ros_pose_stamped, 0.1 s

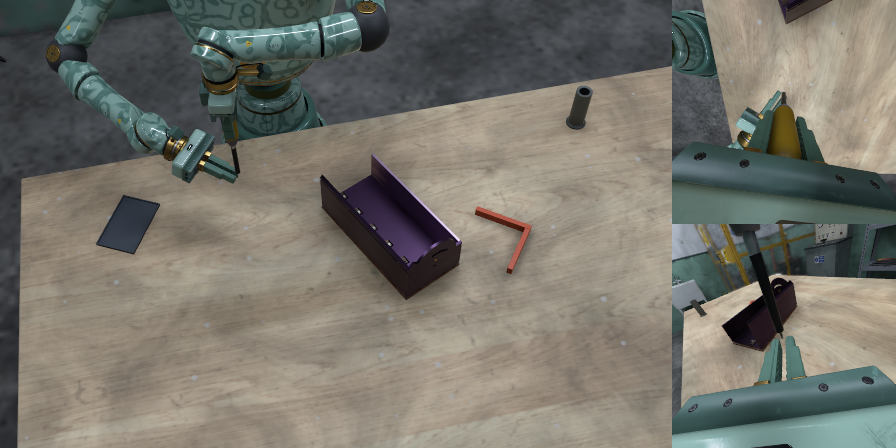R 455 -15 160, 34 91 -25, 94 -35 0, 7. L 459 2 322, 1 0 -100, 100 6 1, 30. Base. Camera 1626 325 1621, -58 -6 -81, -6 100 -3
right_pose: {position: {x: 0.4552, y: -0.0154, z: 0.1601}, orientation: {x: -0.649, y: -0.450, z: -0.504, w: 0.351}}
right_gripper: {position: 0.0074}
left_pose: {position: {x: 0.4594, y: 0.0024, z: 0.3224}, orientation: {x: 0.687, y: 0.726, z: 0.002, w: 0.002}}
left_gripper: {position: 0.0304}
base: {forward: 0.0000, left: 0.0000, turn_left: 0.000}

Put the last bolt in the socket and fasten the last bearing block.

right_pose: {position: {x: 0.4467, y: -0.0378, z: 0.1580}, orientation: {x: -0.654, y: -0.458, z: -0.492, w: 0.346}}
right_gripper: {position: 0.0087}
left_pose: {position: {x: 0.4608, y: 0.0067, z: 0.3449}, orientation: {x: 0.687, y: 0.726, z: 0.003, w: 0.002}}
left_gripper: {position: 0.0000}
